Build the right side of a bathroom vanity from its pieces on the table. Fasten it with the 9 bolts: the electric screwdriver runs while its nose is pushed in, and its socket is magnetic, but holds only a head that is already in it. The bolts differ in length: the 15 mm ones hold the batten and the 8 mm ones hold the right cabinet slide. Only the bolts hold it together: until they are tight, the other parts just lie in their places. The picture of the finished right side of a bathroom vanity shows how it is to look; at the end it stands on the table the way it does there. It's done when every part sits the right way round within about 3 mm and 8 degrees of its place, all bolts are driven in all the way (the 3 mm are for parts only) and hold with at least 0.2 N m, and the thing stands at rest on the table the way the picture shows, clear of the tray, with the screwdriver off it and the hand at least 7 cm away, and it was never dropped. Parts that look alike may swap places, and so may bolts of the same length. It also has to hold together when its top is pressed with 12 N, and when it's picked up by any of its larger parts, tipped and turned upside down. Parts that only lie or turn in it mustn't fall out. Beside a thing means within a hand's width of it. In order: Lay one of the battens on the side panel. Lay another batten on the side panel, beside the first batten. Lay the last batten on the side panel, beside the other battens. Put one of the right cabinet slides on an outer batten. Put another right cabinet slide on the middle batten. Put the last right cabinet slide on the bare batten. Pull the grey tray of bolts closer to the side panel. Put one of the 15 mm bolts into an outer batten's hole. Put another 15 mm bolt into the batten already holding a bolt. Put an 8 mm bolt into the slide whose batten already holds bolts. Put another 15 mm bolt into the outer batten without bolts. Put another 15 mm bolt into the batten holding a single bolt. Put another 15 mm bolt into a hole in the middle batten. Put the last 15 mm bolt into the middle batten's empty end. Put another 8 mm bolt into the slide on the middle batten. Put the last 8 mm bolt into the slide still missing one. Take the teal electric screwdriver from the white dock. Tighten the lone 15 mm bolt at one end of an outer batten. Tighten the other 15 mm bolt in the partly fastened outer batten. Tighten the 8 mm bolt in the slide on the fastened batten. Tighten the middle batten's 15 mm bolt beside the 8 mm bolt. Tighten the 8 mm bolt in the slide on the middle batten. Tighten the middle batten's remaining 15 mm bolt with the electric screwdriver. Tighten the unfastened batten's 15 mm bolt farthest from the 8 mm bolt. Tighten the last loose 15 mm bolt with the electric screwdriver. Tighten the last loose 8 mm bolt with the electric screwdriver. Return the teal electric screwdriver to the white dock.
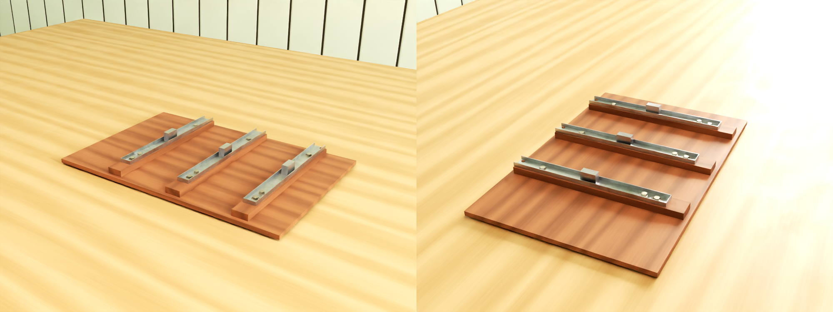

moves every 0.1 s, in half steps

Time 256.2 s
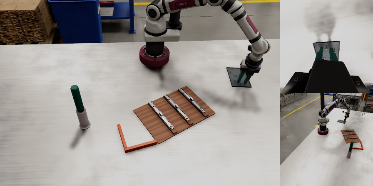C546 R632704467504598519403499525021

R500514500
R500510500
hold
hold
R500500500500500500479
hold
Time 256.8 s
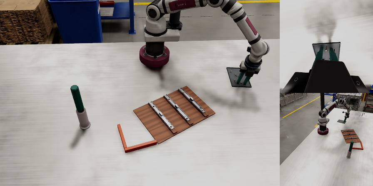C546 R632706467504598519403500524021

hold
hold
hold
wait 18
R498488499500498500500
R496472498500494500500
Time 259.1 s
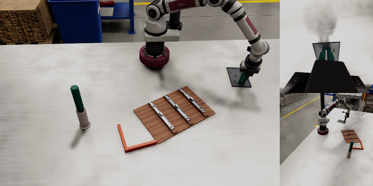C546 R632704467504598519403500523007

R487460490498480499500
R473458481494462499500
R464474477492446499500
R460492478491440500500
R459502479491438500500
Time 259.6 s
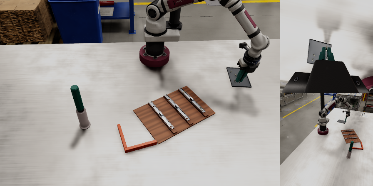C546 R625698463500599515401502489007

R459506479493438501500
R461506480493438501500
R461506480494438504500
R459504479496436505500
R459502479498436505500
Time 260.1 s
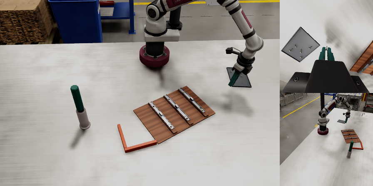C546 R615699458493599508422499437007

R459502479498438504500
R461502480498438504500
R461502480499438506500
R461500480501438507500
R462500483501438507500
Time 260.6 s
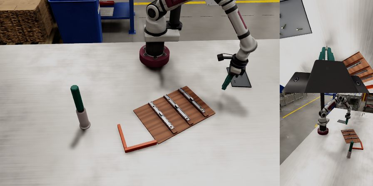C546 R603699453486599502473498404007

R463500484501438507500
R464504486502440510500
R467508485505442509500
R476520489504456506500
R488530492500476504500
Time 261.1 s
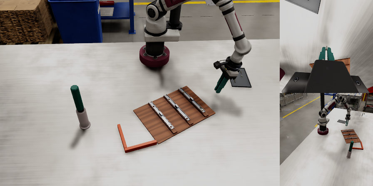C546 R595702449481598497520501402007

R495530498499490502500
R498522499500496500515
R500512500
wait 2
R500500500
hold
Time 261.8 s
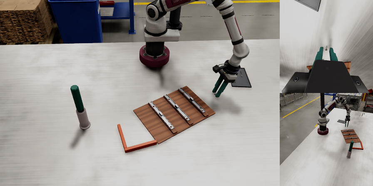C546 R595706449480598496523501403022

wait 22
R500498500500502500500
R500488500502506501500
R500478500504514500500
R500480500510532498500
R500490500516548498500
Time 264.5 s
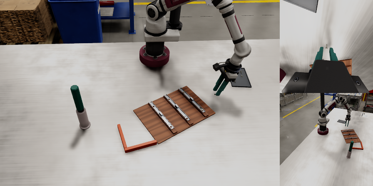C546 R595703449481598502511504401022

R500494500520558500500
R502494501520562500500
R502494501521562498500
R500494500521562498500
R500496500522562501500
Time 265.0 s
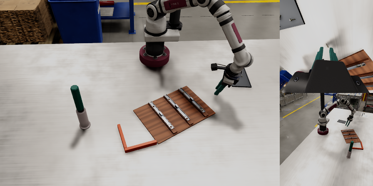C546 R595701449489596527459521411022

R502498501522562501500
R500500500522562501500
R500498500522562501500
R500500500521560503500
R500500500521560503500
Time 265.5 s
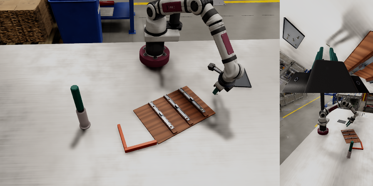C546 R596701449509588546419533452022

R500500500523560502500
R502500501523560502500
R502500501525562502500
R500500500525562502500
R500500500525560502500
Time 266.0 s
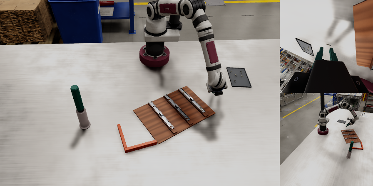C546 R596701449534578552407535509022

R500498500525558502500
R500498500525560502500
R501500498525560502500
R502502501526560501500
R501502503526558501500
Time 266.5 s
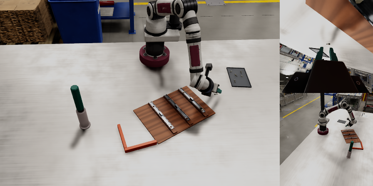C546 R596701449557569545423526558022

R499502502527558499500
R500504500529558500500
R501504498527556499500
R501504498524554500500
R501504498520542500500
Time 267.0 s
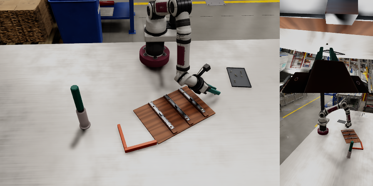C546 R596702449577560523467506594022

R500502500513530499500
R499500502507516499500
hold
hold
hold
hold
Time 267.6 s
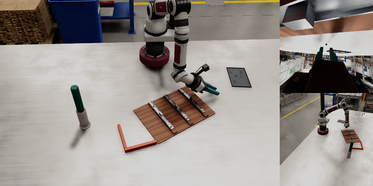C546 R596702449580558516481499598022

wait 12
R500502500
R499510497
R499516497
R498514499
R497510501
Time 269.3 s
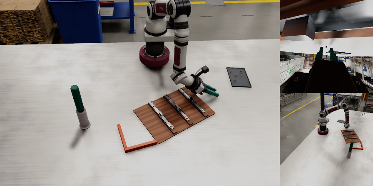C546 R596704449580558516481499598022

hold
R500502500
hold
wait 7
R500498500
hold
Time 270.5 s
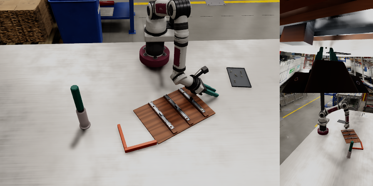C546 R596705449580558516481500598022

R501500498
hold
hold
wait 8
R500500500500500500479
hold
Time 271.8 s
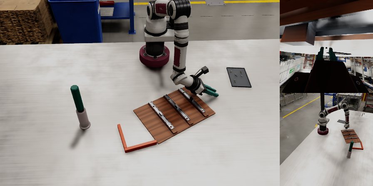C546 R596705449580558516481499598010

hold
hold
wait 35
R500486500
R499466502
R499440502502498501500
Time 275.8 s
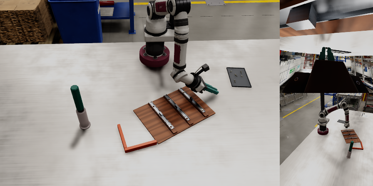C546 R596701449580559515481500598007

R499420502504494500500
R498406505504490502500
R491402509505488504500
R469426517505482518500
R441462524506474536500
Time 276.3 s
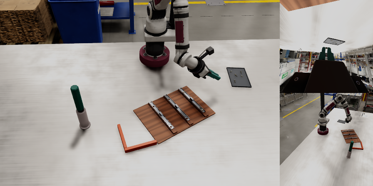C546 R591680451572565525471494596007

R417502514504472550500
R404534494500474559500
R398550472493476560500
R398552459487480560500
R404544446482484555500
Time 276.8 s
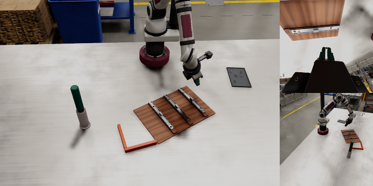C546 R567688447527591532459480589007

R409538433478486554500
R418528424474486550500
R423520417471488546500
R431514408469488541500
R438510398467488540500
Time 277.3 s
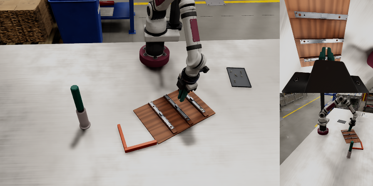C546 R549694429491598515457483589007

R445502392464488537500
R453496389464488532500
R465498392464490528500
R476506402465490524500
R485516430476492515500
